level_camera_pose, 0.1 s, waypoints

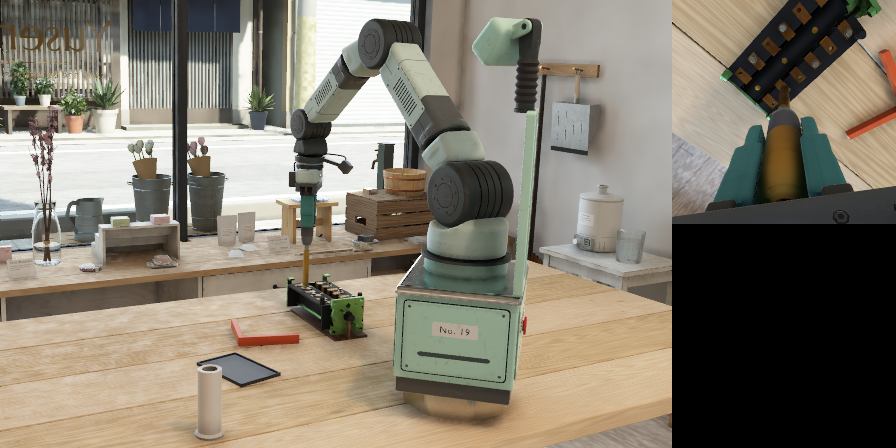R -52 387 1973, 0 100 0, -13 0 -99, 30. Camera 623, 1 20 98, 100 -3 0
R487597743500600500487500401030

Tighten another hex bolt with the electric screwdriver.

R487598743500600500487500401020
